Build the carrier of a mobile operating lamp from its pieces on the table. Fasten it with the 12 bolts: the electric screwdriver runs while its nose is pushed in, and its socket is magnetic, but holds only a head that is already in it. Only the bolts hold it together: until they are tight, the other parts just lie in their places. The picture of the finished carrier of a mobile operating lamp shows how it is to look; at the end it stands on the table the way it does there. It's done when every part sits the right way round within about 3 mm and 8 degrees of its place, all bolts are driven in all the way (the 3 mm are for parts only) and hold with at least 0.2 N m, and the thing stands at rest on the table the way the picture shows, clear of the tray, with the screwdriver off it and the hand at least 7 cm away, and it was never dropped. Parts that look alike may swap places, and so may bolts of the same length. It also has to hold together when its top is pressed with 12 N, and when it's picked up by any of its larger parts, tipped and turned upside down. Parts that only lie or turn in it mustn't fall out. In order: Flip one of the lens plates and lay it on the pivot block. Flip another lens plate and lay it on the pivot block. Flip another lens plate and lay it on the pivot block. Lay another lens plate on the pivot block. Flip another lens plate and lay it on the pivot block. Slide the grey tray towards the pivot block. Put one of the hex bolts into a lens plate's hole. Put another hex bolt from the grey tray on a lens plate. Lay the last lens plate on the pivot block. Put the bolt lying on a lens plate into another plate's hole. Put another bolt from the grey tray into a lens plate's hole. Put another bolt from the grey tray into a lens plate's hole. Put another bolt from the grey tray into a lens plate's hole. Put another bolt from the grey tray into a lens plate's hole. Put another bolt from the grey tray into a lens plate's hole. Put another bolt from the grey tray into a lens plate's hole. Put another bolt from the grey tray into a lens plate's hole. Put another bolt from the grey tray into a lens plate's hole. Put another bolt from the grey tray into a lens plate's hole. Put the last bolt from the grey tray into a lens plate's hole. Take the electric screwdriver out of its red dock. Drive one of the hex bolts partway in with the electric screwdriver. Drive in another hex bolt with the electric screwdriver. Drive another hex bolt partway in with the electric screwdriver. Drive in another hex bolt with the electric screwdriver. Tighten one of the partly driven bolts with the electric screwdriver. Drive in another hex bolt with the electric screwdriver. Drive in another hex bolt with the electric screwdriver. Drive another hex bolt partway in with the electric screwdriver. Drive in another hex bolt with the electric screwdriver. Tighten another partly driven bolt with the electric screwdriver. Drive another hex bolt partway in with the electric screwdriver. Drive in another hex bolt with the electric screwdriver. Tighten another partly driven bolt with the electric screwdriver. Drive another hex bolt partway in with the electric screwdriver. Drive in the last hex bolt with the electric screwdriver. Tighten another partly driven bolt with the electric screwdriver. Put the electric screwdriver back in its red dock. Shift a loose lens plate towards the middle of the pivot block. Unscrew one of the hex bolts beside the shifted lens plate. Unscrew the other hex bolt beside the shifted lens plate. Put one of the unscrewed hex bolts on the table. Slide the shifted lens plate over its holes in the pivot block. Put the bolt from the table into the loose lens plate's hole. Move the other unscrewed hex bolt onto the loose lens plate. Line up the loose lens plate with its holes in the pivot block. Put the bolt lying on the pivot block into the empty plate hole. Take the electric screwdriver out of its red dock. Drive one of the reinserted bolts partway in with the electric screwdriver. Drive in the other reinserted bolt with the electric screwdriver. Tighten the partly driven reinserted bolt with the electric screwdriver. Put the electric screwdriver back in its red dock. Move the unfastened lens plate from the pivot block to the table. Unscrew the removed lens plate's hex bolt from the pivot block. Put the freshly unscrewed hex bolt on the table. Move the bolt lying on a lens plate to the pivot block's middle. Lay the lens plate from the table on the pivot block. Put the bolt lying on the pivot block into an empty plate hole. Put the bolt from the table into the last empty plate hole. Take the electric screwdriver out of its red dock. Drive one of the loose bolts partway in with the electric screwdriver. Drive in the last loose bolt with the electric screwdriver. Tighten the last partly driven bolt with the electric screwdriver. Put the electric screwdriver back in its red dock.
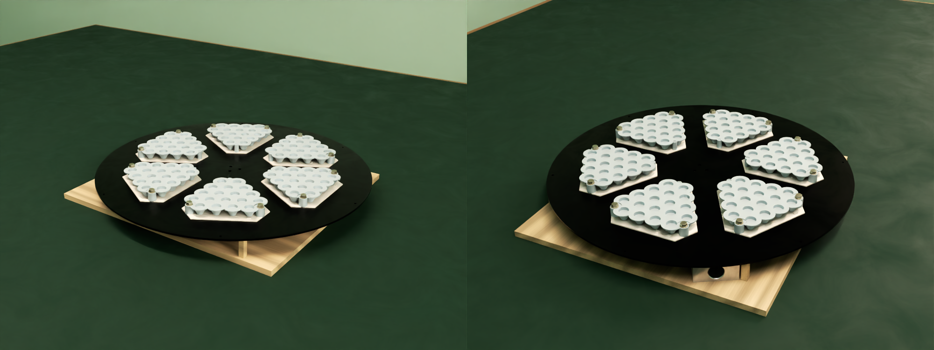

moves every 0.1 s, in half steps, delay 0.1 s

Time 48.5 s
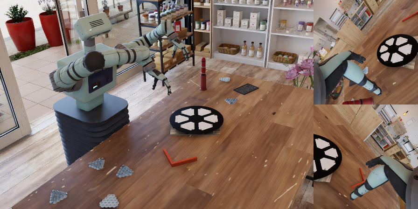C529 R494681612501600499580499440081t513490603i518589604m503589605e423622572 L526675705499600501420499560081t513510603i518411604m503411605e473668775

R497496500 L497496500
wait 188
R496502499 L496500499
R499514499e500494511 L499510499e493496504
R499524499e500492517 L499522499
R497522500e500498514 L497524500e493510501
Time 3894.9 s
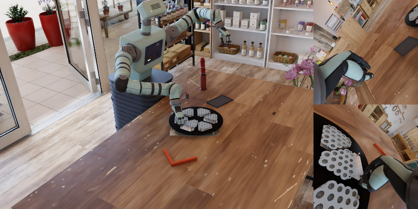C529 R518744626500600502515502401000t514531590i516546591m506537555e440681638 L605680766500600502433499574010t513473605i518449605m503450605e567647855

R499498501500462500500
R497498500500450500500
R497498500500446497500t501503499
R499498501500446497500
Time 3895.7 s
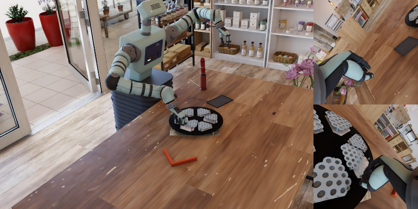C529 R517744626499600501577502437000t515531590i516546591m506537555e428676638 L605680766500600502433499574010t513473605i518449605m503450605e567647855

R497498500500444500500
R497496500500446500500
R497496500500446500500
R497498500500446500500
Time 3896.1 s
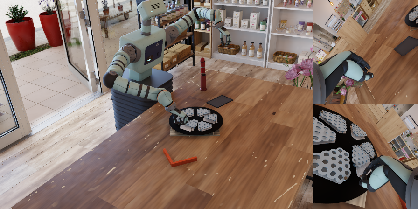C529 R516744626498600501597502474000t515532590i516546592m506537555e427674638 L605680766500600502433499574010t513473605i518449605m503450605e567647855

R499498501501446499500
R499498501501446499500t500502499
R500498500500446500500
R501498501500446500500
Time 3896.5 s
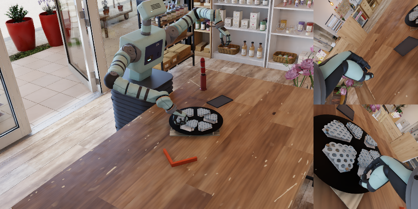C529 R516744626498600500599502515000t515532590i516546591m506537555e430677638 L605680766500600502433499574010t513473605i518449605m503450605e567647855

R500498503501446499500e530522499
R500498503501448499500
R500498503499458499500
R499498501497470500500
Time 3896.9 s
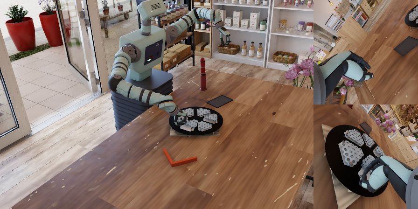C529 R516744625499600500585501552000t515531590i516545591m506537555e435681638 L605680766500600502433499574010t513473605i518449605m503450605e567647855

R499498501499484501500
hold
hold
R499498501500500500500
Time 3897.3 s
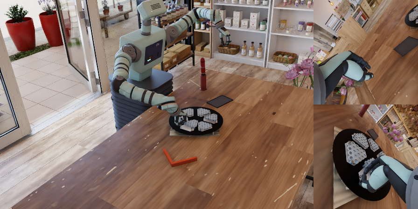C529 R516744625499600499579502561000t515531590i516545591m506537555e437682638 L605680766500600502433499574010t513473605i518449605m503450605e567647855

Rt501503498i500498499
hold
hold
hold
hold
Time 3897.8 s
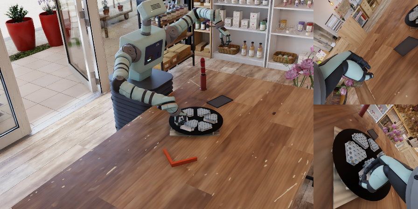C529 R516744625499600499579502561000t515531590i516545591m506537555e437682638 L605680766500600502433499574010t513473605i518449605m503450605e567647855

R496498499
hold
hold
hold
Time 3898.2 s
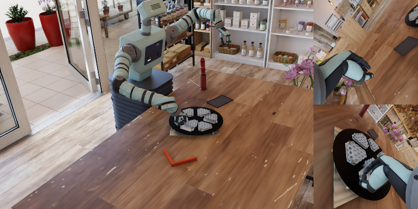C529 R516744625499600499579502561000t515531590i516546591m506537555e437682638 L605680766500600502433499574010t513473605i518449605m503450605e567647855

hold
hold
hold
hold
hold
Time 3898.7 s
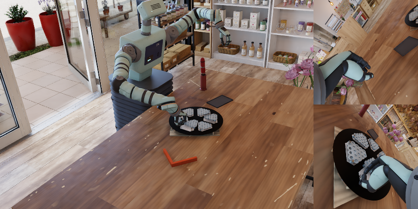C529 R516744625498600499579502561000t515531590i516546591m506537555e437682638 L605680766500600502433499574010t513473605i518449605m503450605e567647855

hold
hold
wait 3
Rt500502499
Rt500501500i500499500
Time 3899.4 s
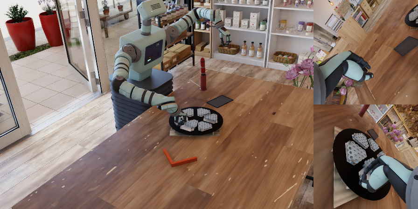C529 R516744625498600499579502561000t515531590i516546591m506537555e437682638 L605680766500600502433499574010t513473605i518449605m503450605e567647855

R499498501t500499500i500501500
hold
Rt500498500i500502500
Rt500497500i500503500
Rt500495500i499505500
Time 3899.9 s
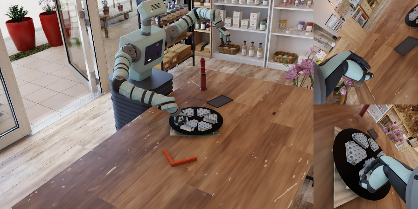C529 R516744625498600499579502561000t515530590i516547591m506537555e437682638 L605680766500600502433499574010t513473605i518449605m503450605e567647855

Ri499506500m500499503
Rm500500505
Rm500499506
R499496501
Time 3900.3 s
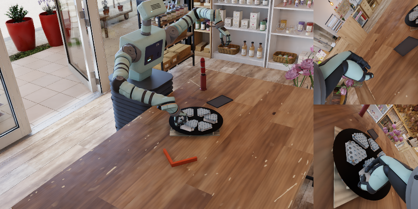C529 R516744625499600499579502561006t515526590i515553591m506537558e437682638 L605680766500600502433499574010t513473605i518449605m503450605e567647855

Rm499500503
hold
hold
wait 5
R499496501500506500500
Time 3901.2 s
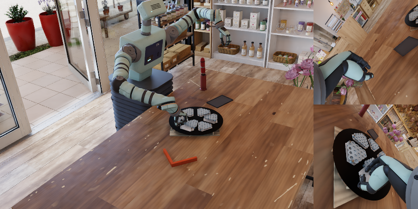C529 R516744625499600499579502561007t515525590i515554591m505537562e437682638 L605680766500600502433499574010t513473605i518449605m503450605e567647855

R499496501500520500500
R499498501500538500500
R497498500500560500500
R496498499500574500500
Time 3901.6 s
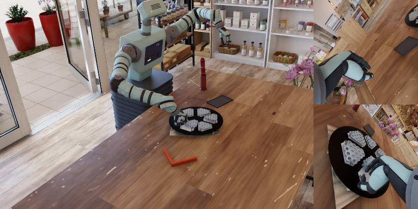C529 R516744625498600499591502542007t515525590i515554591m505537562e432679638 L605680766500600502433499574010t513473605i518449605m503450605e567647855

R496496501499578499500
R497496503499578499500
R497496503500578500500
R497498503501580499500
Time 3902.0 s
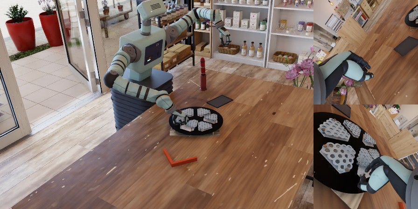C529 R516744626498600500599502484007t515525590i515554591m505537562e428672638 L605680766500600502433499574010t513473605i518449605m503450605e567647855

R497498500499580499500
R497496497499582499500
R497494497499582499500e531516495
R499496499499580501500
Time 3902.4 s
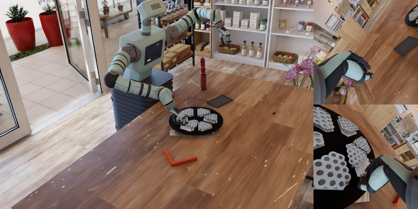C529 R517744626500600502571502430007t515525590i515554591m505537562e431675638 L605680766500600502433499574010t513473605i518449605m503450605e567647855

R500496500499580501500
R499496501499576501500
R497498503499560501500
R497498503499540501500
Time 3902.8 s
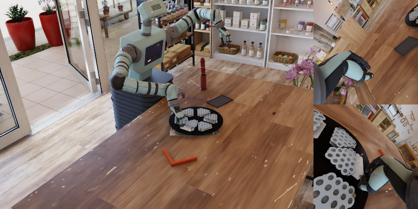C529 R518744626501600502521502402007t515525590i515554591m505537562e440679637 L606680766500600502433499574010t513473605i518449605m503450605e567648855

R499498501500520503500
R499496501500506503500
hold
R497498500
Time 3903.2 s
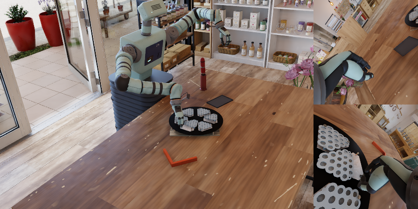C529 R518744626500600502508502400007t515525590i515554591m505537562e442679637 L605680766500600502433499574010t513473605i518449605m503450605e567648855

hold
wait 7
Rt499504501i500496501
hold
Ri501495500
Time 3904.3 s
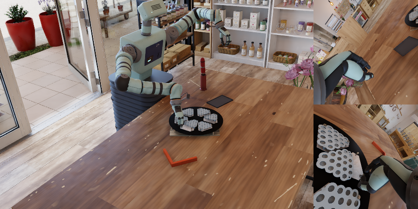C529 R517744626500600502508502400004t514528591i515552592m505537562e442679637 L605680766500600502433499574010t513473605i518449605m503450605e567648855

Rt500503500i501494500
Ri501494500
Rt500502500i500495500
Rt500503500
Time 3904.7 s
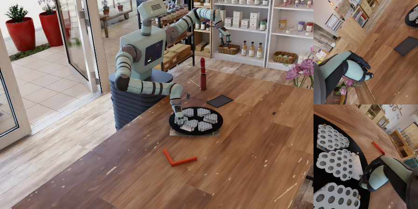C529 R517744626500600502508502400000t514531591i516546592m505537562e442679637 L605680766500600502433499574010t513473605i518449605m503450605e567648855

Rt500504499i500500499
Rt500500499i500498499
Rt501502498i501495497m500500499
Rm500500497
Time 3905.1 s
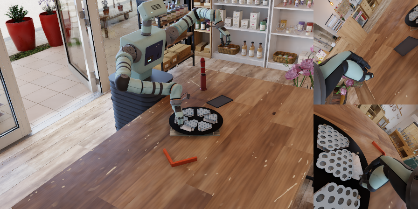C529 R517744626500600502508502400000t514532590i515546592m505537562e442679637 L605680766500600502433499574010t513473605i518449605m503450605e567648855

hold
Rm500500497
Rm500500497
Rt500503499
R499498501m500500497
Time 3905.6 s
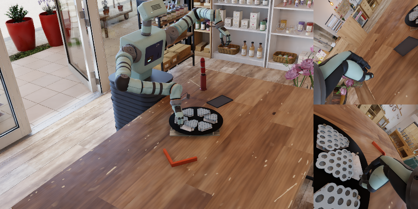C529 R517744625500600502508502400000t515531590i516545592m505537558e442679637 L605680766500600502433499574010t513473605i518449605m503450605e567648855

R499500501
hold
R499500501500496500500
R500498500500486500500
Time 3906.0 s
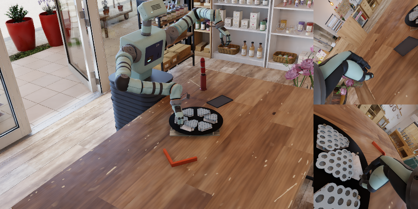C529 R517744625500600502508502400000t514531590i516545592m505537555e442679637 L605680766500600502433499574010t513473605i518449605m503450605e567648855

R500498500500474500500
R499500501500462500500
R499500501500452500500t501503499
R499500501500450500500
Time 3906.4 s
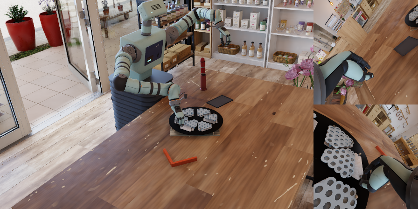C529 R517744626499600502531502405000t514531590i516546592m505537555e437678637 L605680766500600502433499574010t513473605i518449605m503450605e567648855

R499500501501450499500
R499498501501448499500e475482503
R499498501499448499500
R499496501499450499500
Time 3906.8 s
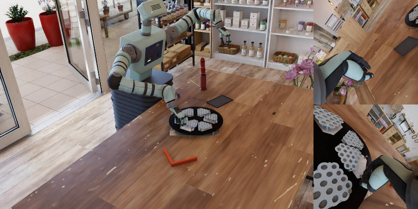C529 R517744626499600501566502425000t514532590i516545592m505537555e431675638 L605680766500600502433499574010t513473605i518449605m503450605e567647855

R499496501501450499500
R499498501503450500500
R499498501500450500500
R499498501500450500500
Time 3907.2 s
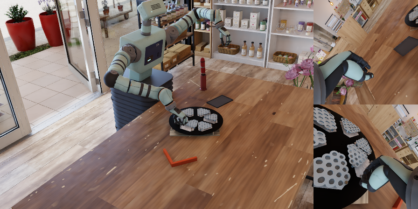C529 R517744626498600501589502455000t514532590i516545592m505537555e428672638 L605680766500600502433499574010t513473605i518449605m503450605e567647855

R499498501500450500500
R499498499500448500500
R499498499500448500500
R499498499500450500500t500502499
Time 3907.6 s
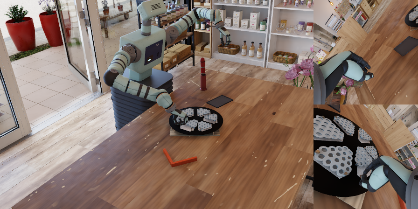C529 R516744626498600500600502492000t515532590i516545592m505537555e429672638 L605680766500600502433499574010t513473605i518449605m503450605e567647855

R500498500500450500500
R499498501501448499500
R499498501501448499500
R500498503500448500500
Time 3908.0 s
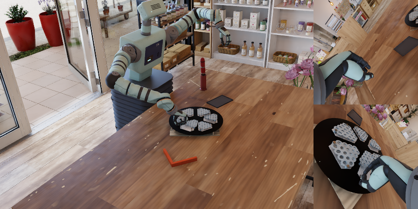C529 R516744625498600500595502531000t515531590i516545592m505537555e432678638 L605680766500600502433499574010t513473605i518449605m503450605e567647855

R499498504500454500500
R499498504500464500500
R497498503500476500500
R499498501500488500500
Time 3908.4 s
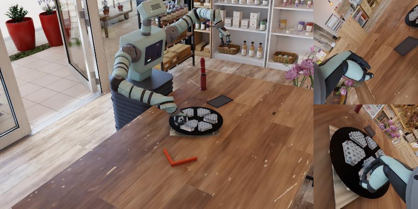C529 R516744625499600499581501558000t514531590i516545592m505537555e437681638 L605680766500600502433499574010t513473605i518449605m503450605e567647855

R499498501
hold
hold
hold
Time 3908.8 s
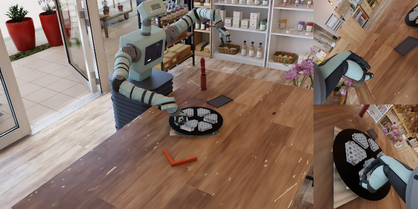C529 R516744625499600499579501561000t514531590i516545592m505537555e437681638 L605680766500600502433499574010t513473605i518449605m503450605e567647855

hold
hold
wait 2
R500498503i501495497
hold
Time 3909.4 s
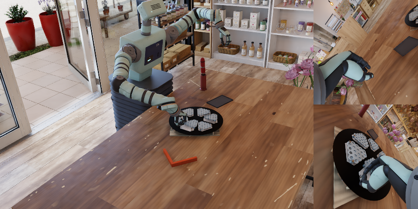C529 R516744625499600499579501561000t514531590i516545592m505537555e437681638 L605680766500600502433499574010t513473605i518449605m503450605e567647855

R500498503t501502500
hold
hold
hold
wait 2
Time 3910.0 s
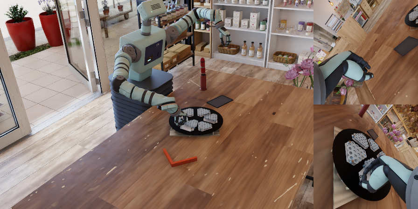C529 R516744625499600499579501561000t514531590i516544592m505537555e437681638 L605680766500600502433499574010t513473605i518449605m503450605e567647855

hold
hold
hold
hold
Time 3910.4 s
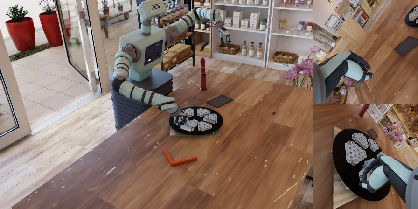C529 R516744625499600499579501561000t514531590i516544592m505537555e437681638 L605680766500600502433499574010t513473605i518449605m503450605e567647855

hold
hold
Rt501502500i501497498
R497498500t500501500i500499499
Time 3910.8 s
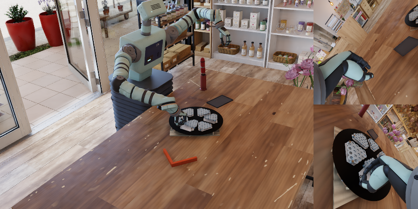C529 R516744625499600499579501561000t514531590i516544592m505537555e437681638 L605680766500600502433499574010t513473605i518449605m503450605e567647855

R494498500t500499500i500501500
Rt500498500i500501500
Rt500497500i500502500
Rt500497500i500503500
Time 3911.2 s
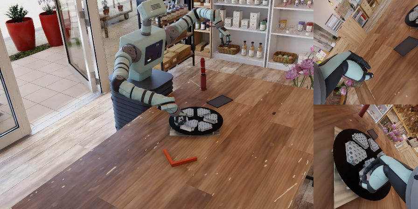C529 R516744625499600499579501561000t514530590i516546592m505537555e437681638 L605680766500600502433499574010t513473605i518449605m503450605e567647855

Rt500494500i499508500m500500501
Rt500496501i499508500m500500504
Rt500498501i499505500m500500505
Rm500500505
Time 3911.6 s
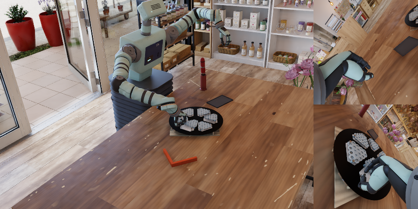C529 R515744625499600499579501561007t514525590i515553592m505537557e437681638 L605680766500600502433499574010t513473605i518449605m503450605e567647855

R499496501
Rm500500502
hold
Rm500500501
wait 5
R499496501499512501500
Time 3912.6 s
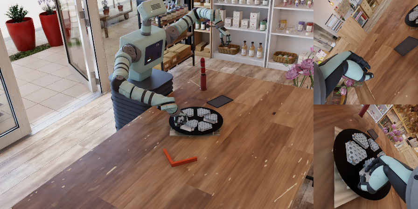C529 R515744625499600499579501561007t514525591i515554592m505536562e437681638 L605680766500600502433499574010t513473605i518449605m503450605e567647855

R500496500499530501500
R499496501500548500500e476476498
R499498501500564500500
R497496500499572499500
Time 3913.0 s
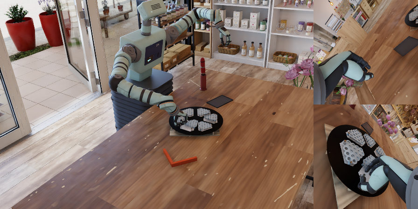C529 R516744625498600499593503536007t514525591i515554592m505536562e432676638 L605680766500600502433499574010t513473605i518449605m503450605e567647855

R497496500499572499500
R497498500501572499500
R499498501501574499500
R499496501500574500500
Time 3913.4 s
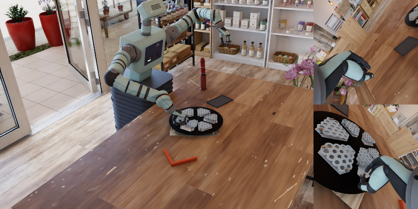C529 R516744626498600501598502481007t514525591i515554592m505536562e429670638 L605680766500600502433499574010t513473605i518449605m503450605e567647855

R499494501499574499500
R500496500497574500500
R499498499499576501500
R497498500500576500500
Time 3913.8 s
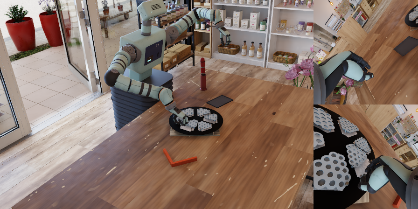C529 R517744626499600502573502432007t514525591i515554592m505536562e432673637 L605680766500600502433499574010t513473605i518449605m503450605e567647855

R496496501499572501500
R497496500499560501500
R497496500499546501500
R497496500499528501500
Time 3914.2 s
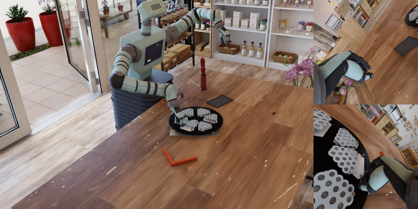C529 R517744626500600502532502405007t514525591i515554592m505536562e438676637 L606680766500600502433499574010t513473605i518449605m503450605e567647855

hold
hold
hold
hold
hold
